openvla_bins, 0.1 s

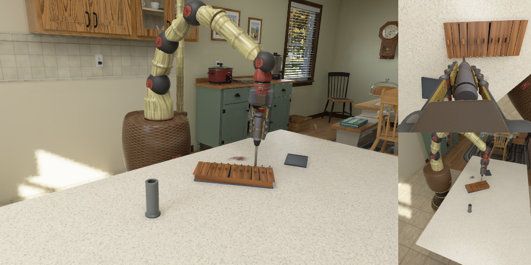R 237 2 1125, -3 96 29, -98 -8 16, 32. Base. Camera 474, 2 -96 -27

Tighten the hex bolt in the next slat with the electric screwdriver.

128 128 128 128 128 128 0 128 128 128
